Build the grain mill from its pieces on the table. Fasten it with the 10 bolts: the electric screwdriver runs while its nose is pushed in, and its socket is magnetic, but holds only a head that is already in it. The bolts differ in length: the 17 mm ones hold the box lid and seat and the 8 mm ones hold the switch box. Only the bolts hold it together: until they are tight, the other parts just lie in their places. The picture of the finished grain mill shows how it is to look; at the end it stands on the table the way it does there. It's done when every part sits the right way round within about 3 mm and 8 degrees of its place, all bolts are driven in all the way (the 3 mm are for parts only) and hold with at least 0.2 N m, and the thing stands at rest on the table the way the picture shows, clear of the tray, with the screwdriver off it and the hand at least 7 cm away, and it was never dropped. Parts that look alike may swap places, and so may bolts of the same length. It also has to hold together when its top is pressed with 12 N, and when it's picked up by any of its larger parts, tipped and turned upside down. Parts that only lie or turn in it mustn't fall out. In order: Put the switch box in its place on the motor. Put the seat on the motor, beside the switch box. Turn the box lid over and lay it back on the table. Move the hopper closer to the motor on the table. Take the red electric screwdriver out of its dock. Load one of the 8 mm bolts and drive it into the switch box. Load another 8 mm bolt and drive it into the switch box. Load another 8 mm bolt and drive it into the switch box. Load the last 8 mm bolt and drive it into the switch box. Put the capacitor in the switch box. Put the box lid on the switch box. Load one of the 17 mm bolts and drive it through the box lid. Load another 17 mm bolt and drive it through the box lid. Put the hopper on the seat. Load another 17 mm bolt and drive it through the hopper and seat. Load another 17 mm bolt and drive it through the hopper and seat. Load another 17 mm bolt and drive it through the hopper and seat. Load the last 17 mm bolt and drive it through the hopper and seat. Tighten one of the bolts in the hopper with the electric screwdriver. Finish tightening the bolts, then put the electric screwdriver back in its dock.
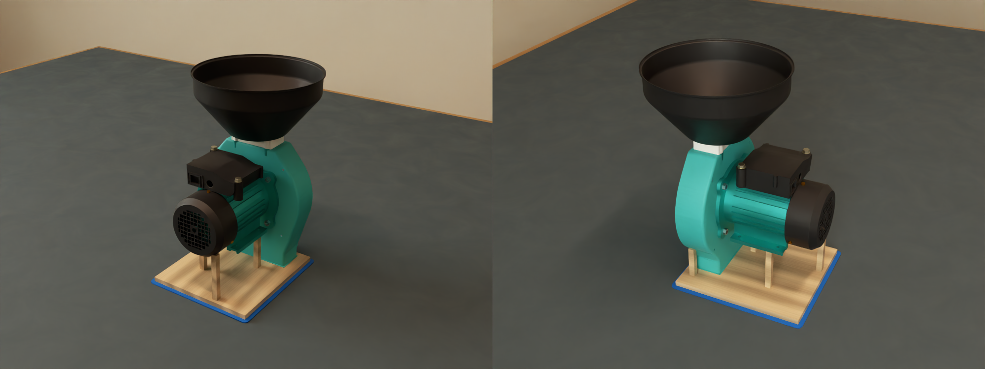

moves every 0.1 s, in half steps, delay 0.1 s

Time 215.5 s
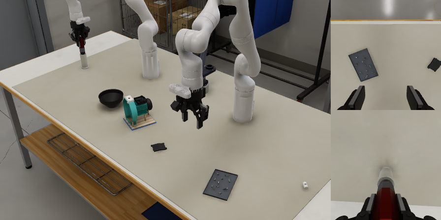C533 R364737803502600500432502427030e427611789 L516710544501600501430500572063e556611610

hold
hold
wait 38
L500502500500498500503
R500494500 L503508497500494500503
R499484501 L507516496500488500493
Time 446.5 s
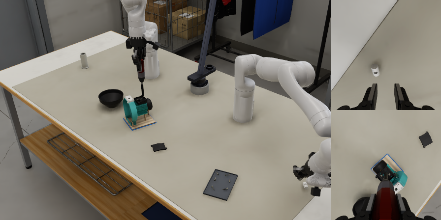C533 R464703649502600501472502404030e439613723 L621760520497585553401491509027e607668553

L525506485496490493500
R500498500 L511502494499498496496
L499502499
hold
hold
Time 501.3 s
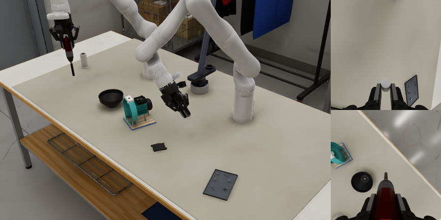C533 R384679661502600499400502502030e424620724 L512741609550580467567440456014e526621622

L427476558458472535500e488492630
L426478556459472536500e489500629
L426480556461470537500e489510632
L427484558461470540500e495518634
L426488559462472542500e496528636
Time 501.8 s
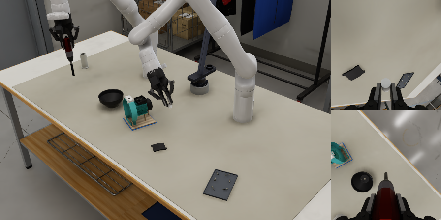C533 R384679661502600499400502502030e424620724 L490735625535578448592461503014e523620662

L426492559462472544500e499538639
L423494559465472547500e502550641
L426496559468474547500e508560638
L429496556472476546500e509560617
L436502552475480543500
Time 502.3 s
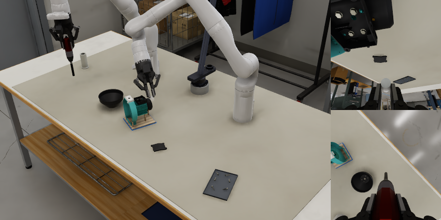C533 R384679661502600499400502502030e424620724 L472733638521572434595501531014e523630691

L441512549479482541500
L454522539482486536500
L465524527488490527500
L479522516492494517500
L489520509497496509500
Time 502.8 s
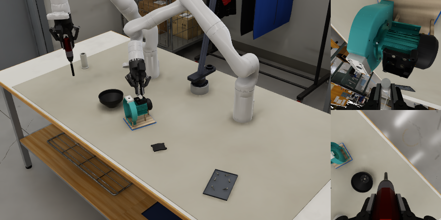C533 R384679661502600499400502502030e424620724 L459737648509565425584536541014e522645709

L497516503
L500508497
hold
hold
hold
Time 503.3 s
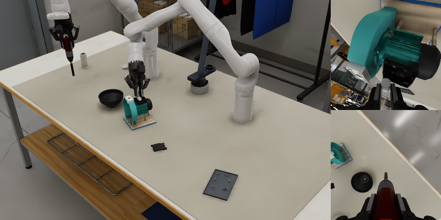C533 R384679661502600499400502502030e424620724 L459739649509565425583537541014e521646710

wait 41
L500502500
L500504503501502501500
L500506503503502503500
L501506504503504503500
L500506503504502501500
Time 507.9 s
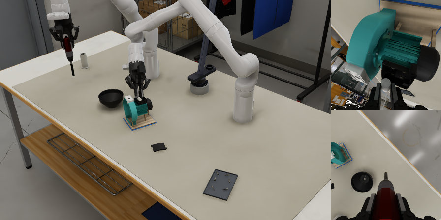C533 R384679661502600499400502502030e424620724 L459740649507566425583537541014e522646710

L501508501504502501500
L501506499
L501506499
L500504500
L501504499
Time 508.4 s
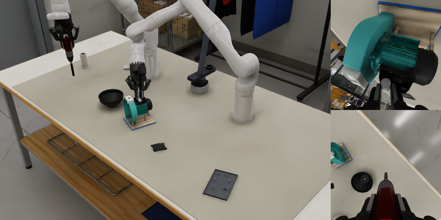C533 R384679661502600499400502502030e424620724 L459741649506568427583537541014e523644710

hold
L500504497
hold
L501506499
L501506499
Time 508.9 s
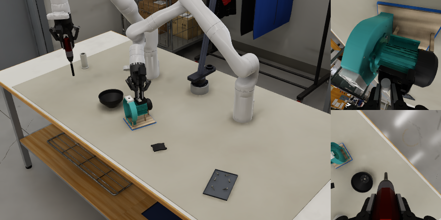C533 R384679661502600499400502502030e424620724 L459742649506568427583537541014e523645710

hold
hold
hold
hold
hold
Le472468437
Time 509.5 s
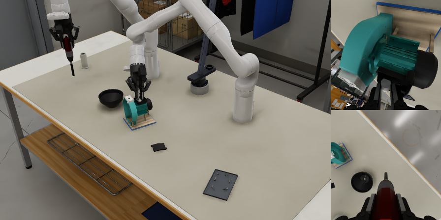C533 R384679661502600499400502502030e424620724 L459743649506568427583537541014e522645710

hold
hold
hold
hold
hold
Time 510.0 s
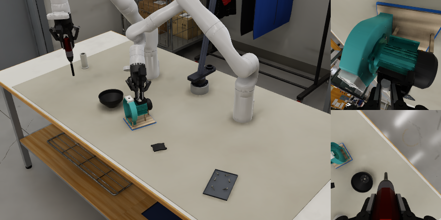C533 R384679661502600499400502502030e424620724 L459743649506568427583537541014e519641702

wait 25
L500502497500500500514
L500502497500500500505
hold
hold
hold
L500498503
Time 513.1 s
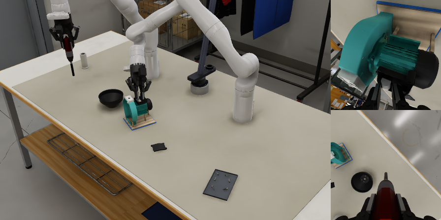C533 R384679661502600499400502502030e424620724 L459743649506568427583537541018e519641702

L501496501
L503492503
L503488503
L504490504
L503492503
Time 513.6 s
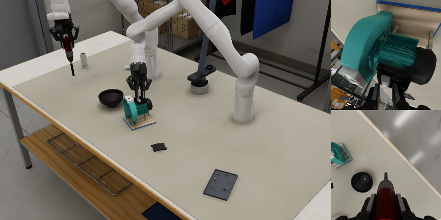C533 R384679661502600499400502502030e424620724 L460741649506568427583537541019e520640702

hold
L500498500
hold
hold
Le484488465
hold
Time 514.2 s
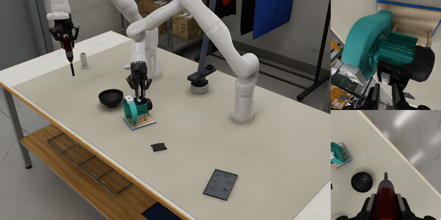C533 R384679661502600499400502502030e424620724 L460741649506568427583537541019e521639702

hold
hold
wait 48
L500496500
L500490500
L500482503
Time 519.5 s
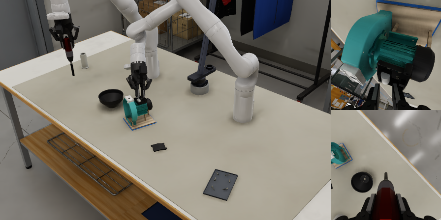C533 R384679661502600499400502502030e424620724 L460740649506568427583537541019e519637697

L500474503500498500505
L501466499503496503500
L504458490507492507500
L510454479511488511500
L511456469514484514504
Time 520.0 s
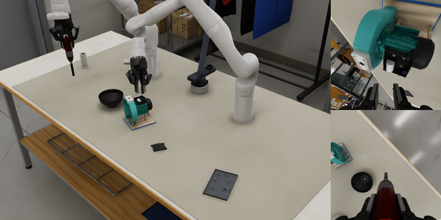C533 R384679661502600499400502502030e424620724 L461732648506570429581538545024e523630692

L514460457517478517500
L516466449519474518504
L516474446519474518500
L518484447520472517504
L518494447520472517500
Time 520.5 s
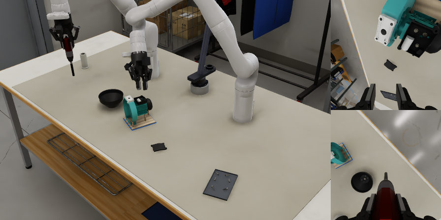C533 R384679661502600499400502502030e424620724 L465723636508581442563541566036e530619678

L518500445520472517503
L518508445521470515500
L518514445521470512504
L518524445520470511500
L518532447520470511504
